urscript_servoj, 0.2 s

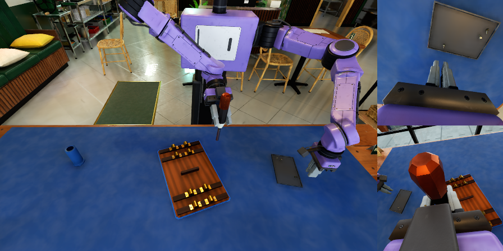R joints 122 12 53 120 17 72 -81, 515 30 231, 82 22 -53, 26 -97 0, 35. L joints 91 52 63 73 72 79 -93, 571 398 55, 1 7 -100, -100 3 0, 10. Torso joints 751. Base. Camera 989 -58 634, -74 -5 -68, -9 100 2
servoj([2.1264, 0.2129, 0.9293, 2.1015, 0.2969, 1.2567, -1.4073]) # right
rq_move(160) # right
servoj([1.5914, 0.9086, 1.1028, 1.2800, 1.2598, 1.3711, -1.6242]) # left
rq_move(228) # left
set_torso([0.751])
set_base([0.000, 0.000, 0.0000])

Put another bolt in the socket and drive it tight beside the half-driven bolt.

servoj([2.1286, 0.2134, 0.9303, 2.1039, 0.2977, 1.2585, -1.4078]) # right
rq_move(184) # right
servoj([1.5865, 0.9268, 1.1192, 1.3129, 1.2496, 1.3743, -1.3396]) # left
